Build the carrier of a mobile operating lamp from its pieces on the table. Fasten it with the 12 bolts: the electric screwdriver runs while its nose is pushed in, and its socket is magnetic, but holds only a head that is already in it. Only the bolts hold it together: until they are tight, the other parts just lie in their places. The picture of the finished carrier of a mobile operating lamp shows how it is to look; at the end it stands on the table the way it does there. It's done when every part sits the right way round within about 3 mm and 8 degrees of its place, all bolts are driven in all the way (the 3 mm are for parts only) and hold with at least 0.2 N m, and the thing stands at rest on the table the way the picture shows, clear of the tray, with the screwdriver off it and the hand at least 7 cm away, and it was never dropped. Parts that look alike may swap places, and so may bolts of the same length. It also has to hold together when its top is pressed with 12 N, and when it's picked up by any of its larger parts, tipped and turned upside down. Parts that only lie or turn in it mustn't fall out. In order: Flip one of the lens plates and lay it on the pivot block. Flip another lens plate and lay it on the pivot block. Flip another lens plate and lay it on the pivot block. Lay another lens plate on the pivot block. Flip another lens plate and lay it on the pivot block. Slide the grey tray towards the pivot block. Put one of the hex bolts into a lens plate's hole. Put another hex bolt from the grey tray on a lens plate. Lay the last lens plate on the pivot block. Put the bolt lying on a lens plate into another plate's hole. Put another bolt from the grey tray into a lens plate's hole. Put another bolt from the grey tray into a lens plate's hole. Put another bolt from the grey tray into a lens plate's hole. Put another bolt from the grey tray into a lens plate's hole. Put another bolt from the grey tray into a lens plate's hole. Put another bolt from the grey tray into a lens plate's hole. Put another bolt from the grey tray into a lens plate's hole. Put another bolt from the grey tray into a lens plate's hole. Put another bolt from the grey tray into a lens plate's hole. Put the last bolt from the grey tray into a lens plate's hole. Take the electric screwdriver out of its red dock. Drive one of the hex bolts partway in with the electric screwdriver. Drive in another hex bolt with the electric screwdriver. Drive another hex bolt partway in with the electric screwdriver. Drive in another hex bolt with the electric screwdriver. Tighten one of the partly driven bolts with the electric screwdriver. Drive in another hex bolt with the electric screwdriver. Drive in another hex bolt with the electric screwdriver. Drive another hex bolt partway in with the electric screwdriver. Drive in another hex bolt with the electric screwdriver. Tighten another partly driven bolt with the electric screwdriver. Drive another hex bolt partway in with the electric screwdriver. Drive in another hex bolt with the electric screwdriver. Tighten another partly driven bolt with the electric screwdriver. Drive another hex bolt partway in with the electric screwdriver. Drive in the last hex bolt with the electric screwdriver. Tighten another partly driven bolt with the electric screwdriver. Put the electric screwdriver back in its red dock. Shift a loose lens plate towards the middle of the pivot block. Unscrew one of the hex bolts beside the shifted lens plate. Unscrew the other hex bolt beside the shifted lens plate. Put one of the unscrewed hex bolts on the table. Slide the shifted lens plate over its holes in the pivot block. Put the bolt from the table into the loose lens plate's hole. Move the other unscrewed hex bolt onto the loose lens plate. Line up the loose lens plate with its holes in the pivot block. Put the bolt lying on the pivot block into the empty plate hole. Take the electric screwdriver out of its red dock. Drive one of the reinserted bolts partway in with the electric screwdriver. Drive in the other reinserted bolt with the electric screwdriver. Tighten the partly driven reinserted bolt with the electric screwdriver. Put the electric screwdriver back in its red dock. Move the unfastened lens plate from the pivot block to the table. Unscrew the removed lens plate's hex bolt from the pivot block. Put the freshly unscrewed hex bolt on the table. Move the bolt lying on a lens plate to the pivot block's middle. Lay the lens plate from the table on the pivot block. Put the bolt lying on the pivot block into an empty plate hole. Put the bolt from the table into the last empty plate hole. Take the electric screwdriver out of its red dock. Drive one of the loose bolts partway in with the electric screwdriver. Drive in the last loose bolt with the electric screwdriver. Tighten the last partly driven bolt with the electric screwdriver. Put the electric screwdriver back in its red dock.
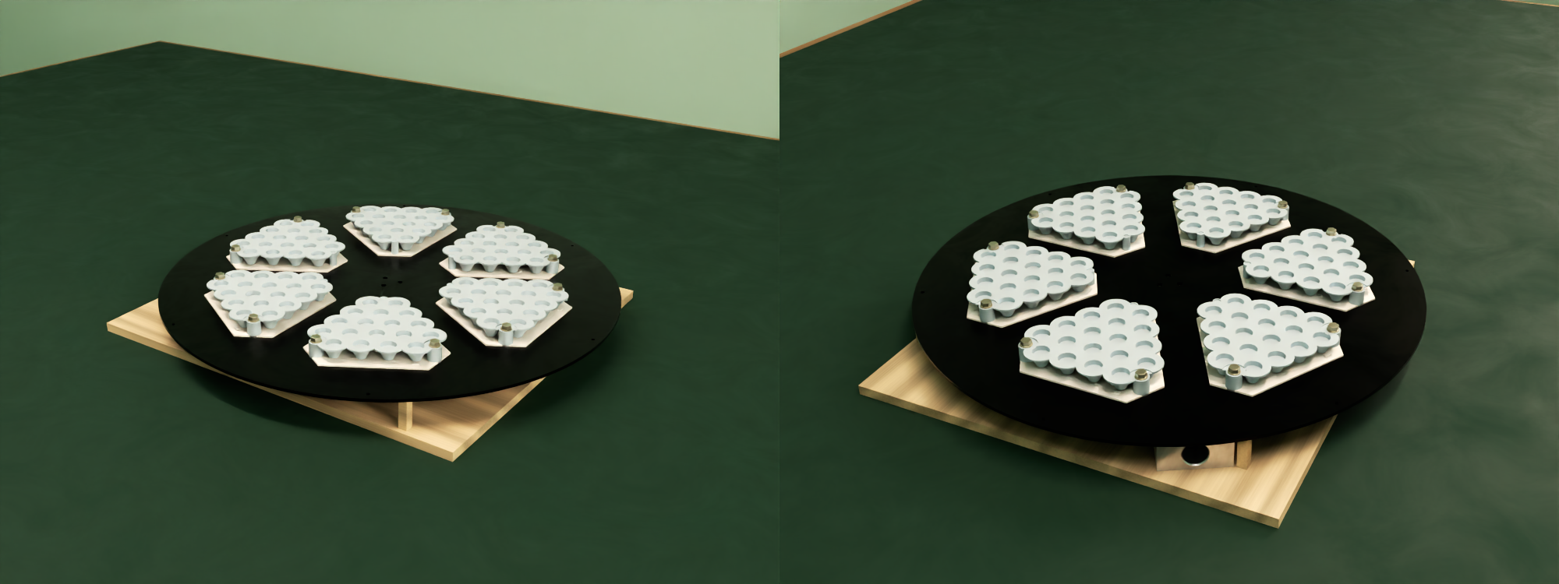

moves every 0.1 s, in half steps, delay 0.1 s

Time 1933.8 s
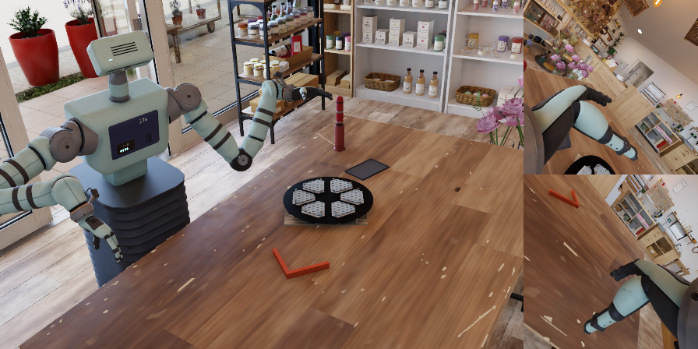C529 R388717552502600499581498442081t513489603i518587605m503589605e295683569 L544676710540501409409494460081t513511603i518414605m503410605e469730705

B490559538
B491554535
B493548530
B494539524
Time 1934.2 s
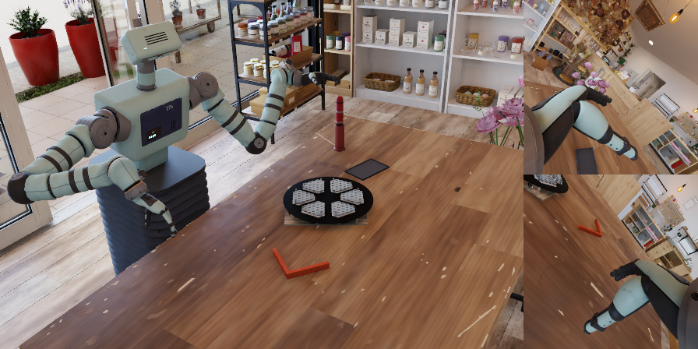C529 R417716576502600499587498451081t513489603i518587605m503589605e322683583 L555677750550501413414493450081t513511603i518414605m503410605e481730736

B495529518
B497517511
hold
hold
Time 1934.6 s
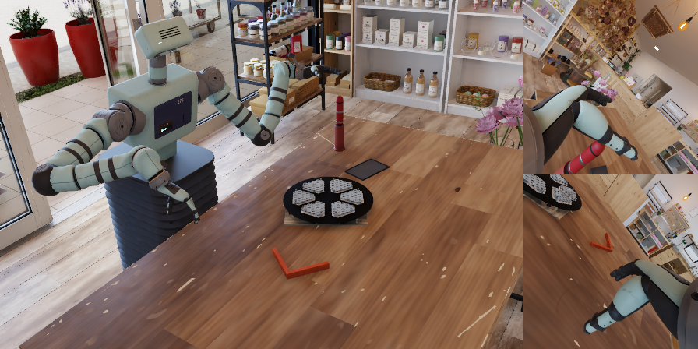C529 R426717585502600499589498454081t513489603i518587605m503589605e331683588 L557677764553501415416493447081t513511603i518414605m503410605e484730747

hold
hold
hold
hold
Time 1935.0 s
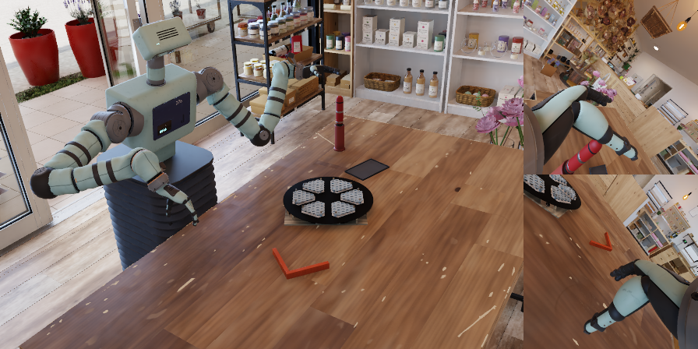C529 R426717584502600499589498454081t513489603i518587605m503589605e331683588 L557676762553501415416494447081t513511603i518414605m503410605e484730747

hold
hold
hold
hold
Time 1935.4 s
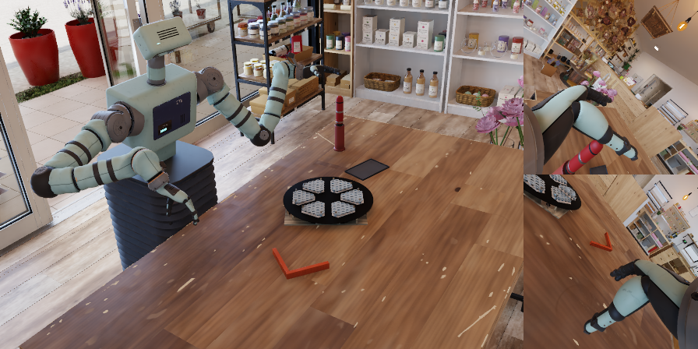C529 R425717584502600499589498454081t513489603i518587605m503589605e331683588 L557676762553501415416494447081t513511603i518414605m503410605e484730747

hold
hold
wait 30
L499502501
L497512503
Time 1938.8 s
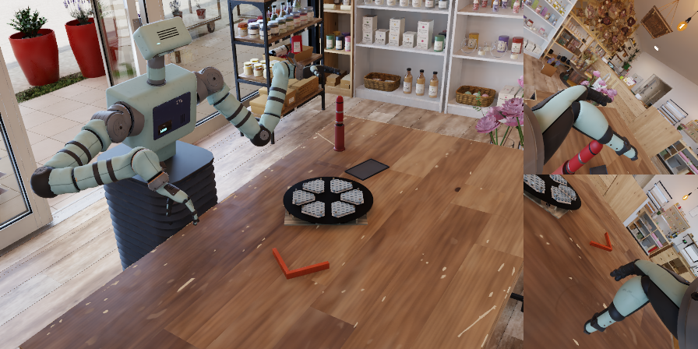C529 R426717584502600499589498454081t513489603i518587605m503589605e331683588 L557677762553501415416494447081t513511603i518414605m503410605e483730747

L497528503
L499552501
L501572501e464522468
L503582503
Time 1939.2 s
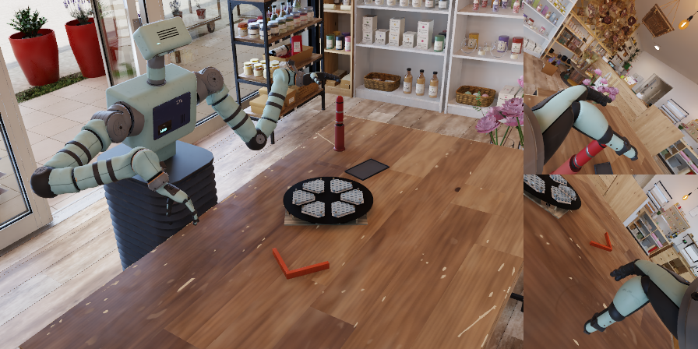C529 R425717584502600499589498454081t513489603i518587605m503589605e331683588 L557688762553501415415494447081t513511603i518414605m503410605e477735743

L503584503
L501584504e463516477
L499580504
L500576503e473510481
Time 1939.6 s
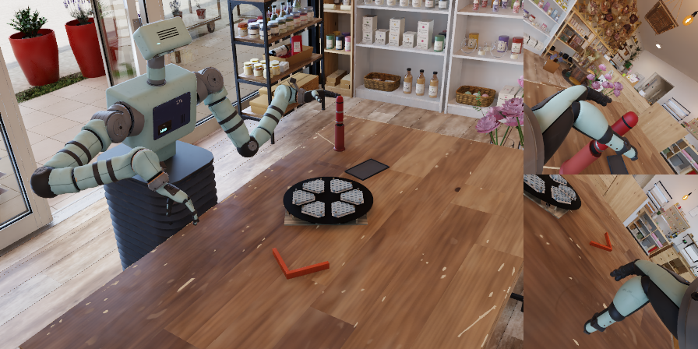C529 R425717584502600499589498454081t513489603i518587605m503589605e331683588 L558707763553501415415494447081t513511603i518414605m503410605e468739738

L500566503499500501500
L500546503
L499526504
L499508504
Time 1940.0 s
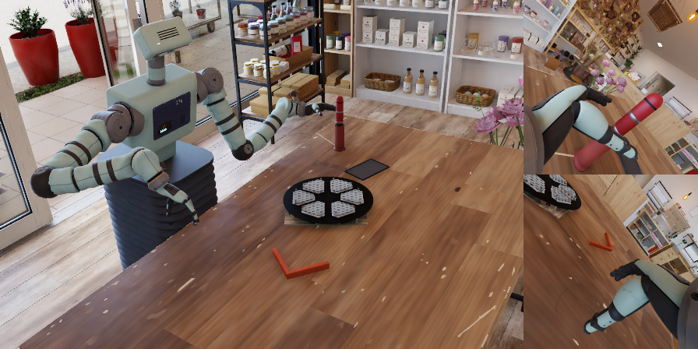C529 R426717584502600499589498454081t513489603i518587605m503589605e331683588 L558719763553501415415493447081t513511603i518414605m503410605e465740737

hold
L499498501
hold
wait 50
L503496497
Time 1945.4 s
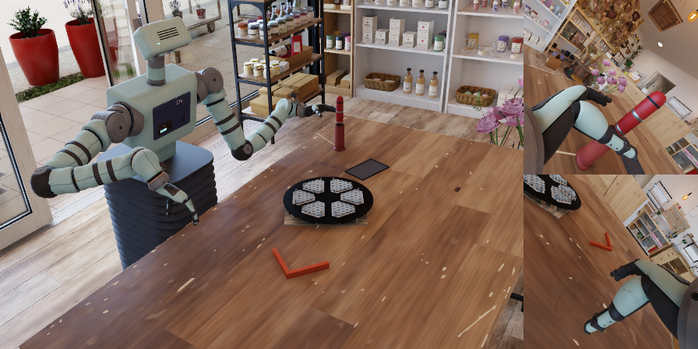C529 R425717584502600499589498454081t513489603i518587605m503589605e331683588 L558719763553501415415493447081t513511603i518414605m503410605e465740737

L511496486
L519496473e513488473
L524496462
L529496458
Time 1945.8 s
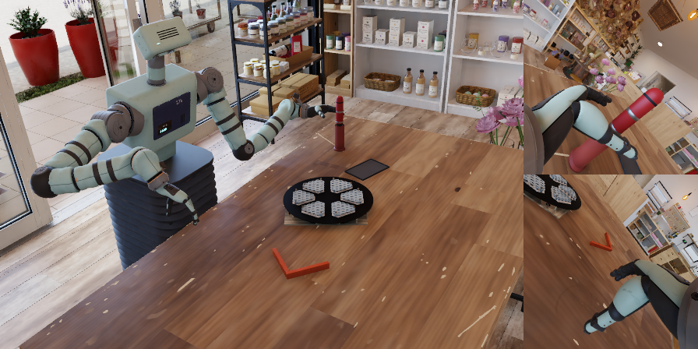C529 R426717584502600499589498454081t513489603i518587605m503589605e331683588 L562719758553501415415493447081t513511603i518414605m503410605e467738732

L529496458
L527496462
L522494468e513484473
L516496473
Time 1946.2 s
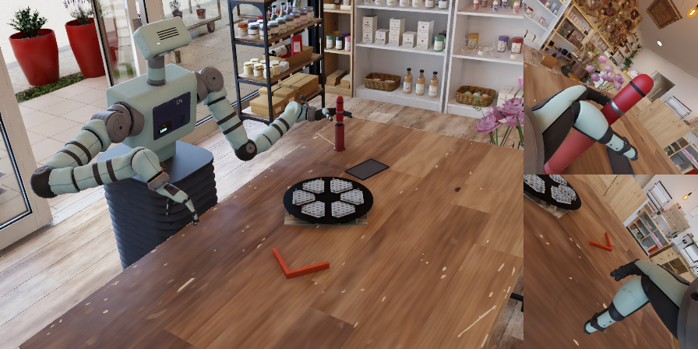C529 R426717584502600499589498454081t513489603i518587605m503589605e331683588 L568718749553501415415493447081t513511603i518414605m503410605e470735727

L514498475
L514500478
L511500483
L507498490
